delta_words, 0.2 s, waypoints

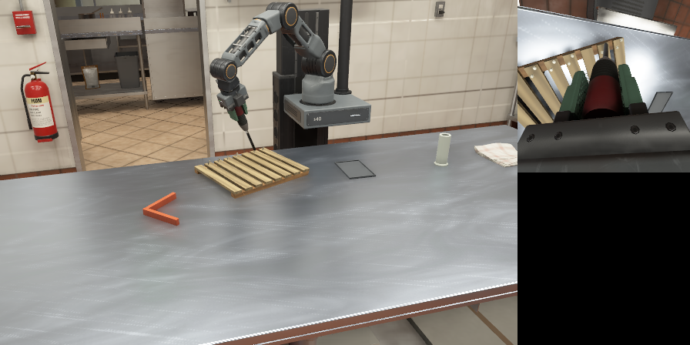R -84 455 1610, 22 91 34, 76 -38 53, 35. Base. Camera 638, -1 40 92, 100 2 0

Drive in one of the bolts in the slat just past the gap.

R left 5 down 2 near 3 tipaway 1 ccw 1 tipright 1 close 9 B500500500
